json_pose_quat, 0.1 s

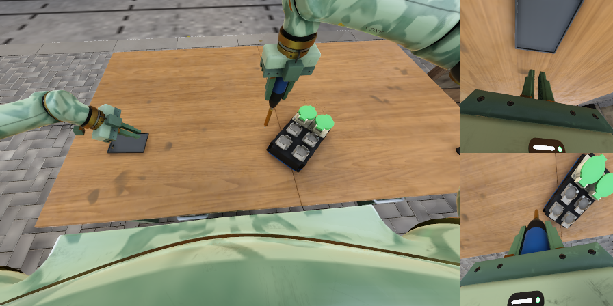R 465 -163 258, 2 0 -100, 0 -100 0, 36. L 500 316 79, 15 -46 -88, 98 -5 20, 9. Base. Camera 142 -6 560, 45 -4 -89, -9 -100 0
{"right": {"position": [0.465, -0.163, 0.258], "rotation": [0.002, -1.000, 0.000, -0.011], "gripper": 0.036}, "left": {"position": [0.500, 0.316, 0.079], "rotation": [0.228, 0.717, 0.651, -0.100], "gripper": 0.009}, "base": [0.000, 0.000, 0.000]}

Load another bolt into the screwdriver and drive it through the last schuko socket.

{"right": {"position": [0.463, -0.186, 0.256], "rotation": [0.001, -1.000, 0.000, -0.010], "gripper": 0.026}, "left": {"position": [0.501, 0.341, 0.077], "rotation": [0.158, 0.619, 0.760, -0.119], "gripper": 0.010}}
